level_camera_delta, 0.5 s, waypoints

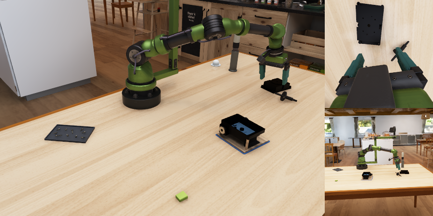R 501 475 1151, 18 98 11, 70 -5 -72, 94. Camera 553, 0 48 88, 100 0 0

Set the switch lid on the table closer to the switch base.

R549522569509531499500
